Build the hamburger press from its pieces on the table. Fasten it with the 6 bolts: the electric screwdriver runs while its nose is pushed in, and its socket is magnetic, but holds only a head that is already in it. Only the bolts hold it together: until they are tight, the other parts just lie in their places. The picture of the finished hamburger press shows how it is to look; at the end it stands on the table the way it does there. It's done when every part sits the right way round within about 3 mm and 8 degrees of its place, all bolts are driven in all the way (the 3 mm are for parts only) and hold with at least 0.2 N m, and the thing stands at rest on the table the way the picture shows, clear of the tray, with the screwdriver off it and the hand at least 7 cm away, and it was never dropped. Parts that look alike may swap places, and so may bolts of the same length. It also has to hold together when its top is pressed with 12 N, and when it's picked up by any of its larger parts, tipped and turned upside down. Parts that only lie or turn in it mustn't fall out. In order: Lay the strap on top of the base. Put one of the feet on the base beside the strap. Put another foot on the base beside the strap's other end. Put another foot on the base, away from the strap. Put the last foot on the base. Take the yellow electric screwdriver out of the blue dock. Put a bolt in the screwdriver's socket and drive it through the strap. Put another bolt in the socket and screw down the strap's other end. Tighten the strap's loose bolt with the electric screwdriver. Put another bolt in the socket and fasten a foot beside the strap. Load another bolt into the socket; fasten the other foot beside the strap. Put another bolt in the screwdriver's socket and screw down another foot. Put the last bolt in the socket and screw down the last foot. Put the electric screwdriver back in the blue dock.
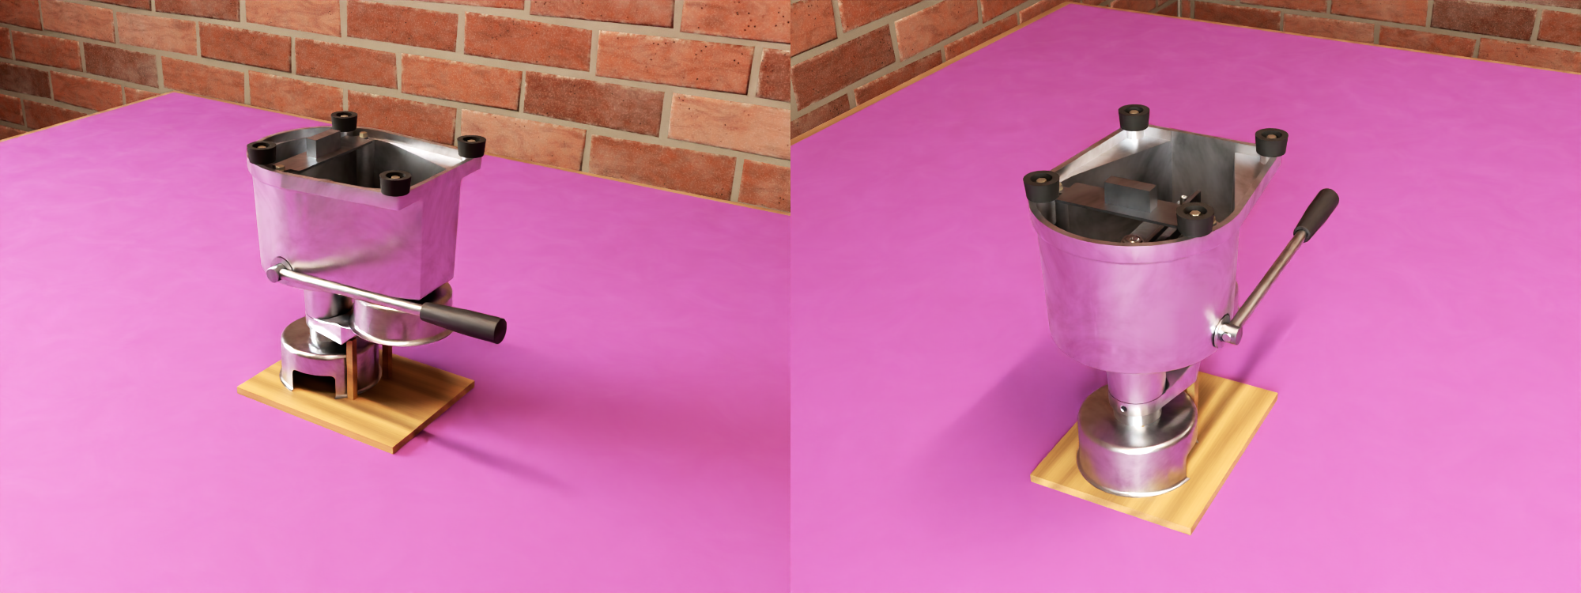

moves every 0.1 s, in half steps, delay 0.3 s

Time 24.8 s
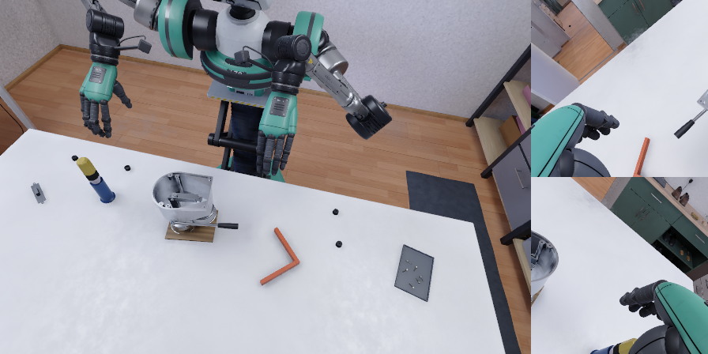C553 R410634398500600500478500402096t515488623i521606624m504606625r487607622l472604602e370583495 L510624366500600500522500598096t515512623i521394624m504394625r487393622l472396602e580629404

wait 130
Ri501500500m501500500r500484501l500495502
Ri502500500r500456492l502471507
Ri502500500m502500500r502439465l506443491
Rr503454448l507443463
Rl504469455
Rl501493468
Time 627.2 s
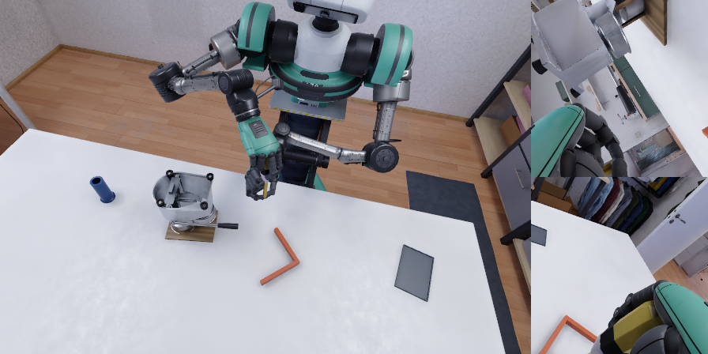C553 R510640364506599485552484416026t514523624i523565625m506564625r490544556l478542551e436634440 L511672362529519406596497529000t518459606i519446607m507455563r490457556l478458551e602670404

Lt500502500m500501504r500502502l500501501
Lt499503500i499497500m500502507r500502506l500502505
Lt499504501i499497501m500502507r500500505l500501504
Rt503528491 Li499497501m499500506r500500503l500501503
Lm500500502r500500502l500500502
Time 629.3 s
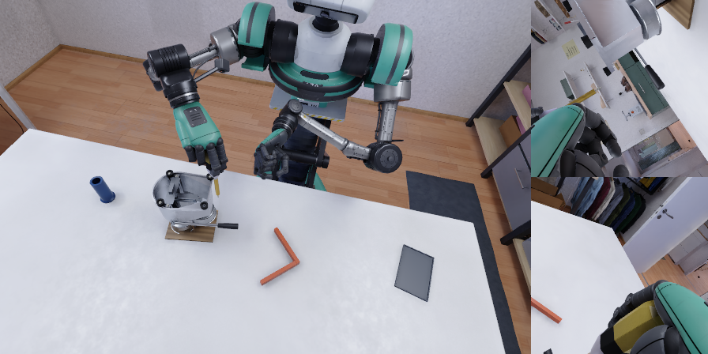C553 R477622352506599486552485416026t514524624i523565625m506564625r490544556l478542551e433626441 L518652367529519406596497529002t517465607i518441608m507456574r490460566l479461560e603668402

R496518499 L542404492
R502508501 L545402496e492462471
L546404498
L546404498
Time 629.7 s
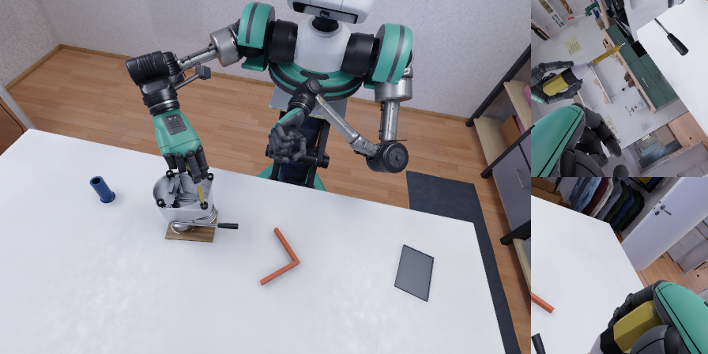C553 R470626349506599486552485416026t515523624i523565625m506564625r490544556l478542551e433626442 L526632366529519406596497529002t517465607i518441608m507456574r490460566l479461560e604663397

R501498503 L541406499
L539416500
L534430500e493452474
L525450501e505454476
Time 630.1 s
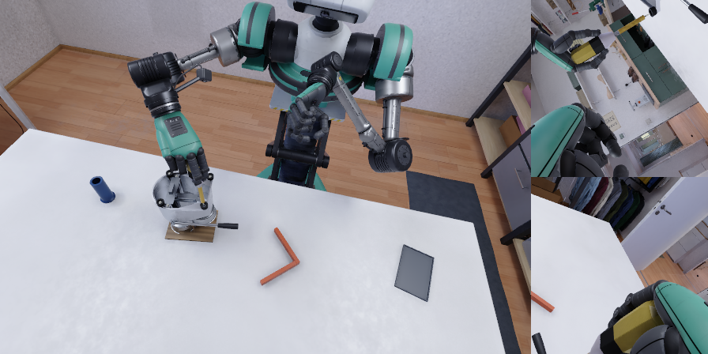C553 R470627349506599486552485416026t515523624i523565625m506564625r490544556l478542551e433627443 L536612365529519406596497529002t517465607i518441608m507456574r490460566l479461560e602655391

L517468500
L508484501
hold
Le505494498
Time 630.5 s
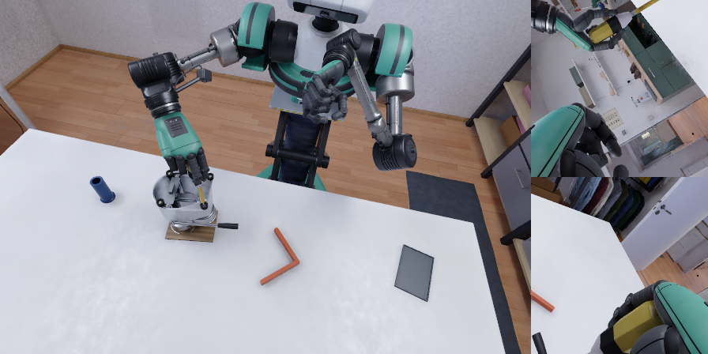C553 R470627349506599486552485416026t515523624i523565625m506564625r490544556l478542551e433627443 L542599365529519406596497529002t517465607i518441608m507456574r490460566l479461560e600646386

hold
Rt503529491
L502500501
hold
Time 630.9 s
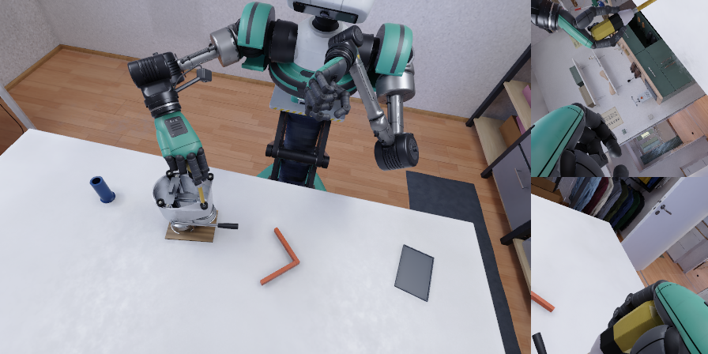C553 R470627349506599486552485416026t515523624i523565625m506564625r490544556l478542551e433627443 L543598365530519406595497530002t517465607i518441608m507456574r490460566l479461560e601644385

hold
Rm501489496
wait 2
Rm499489496
hold
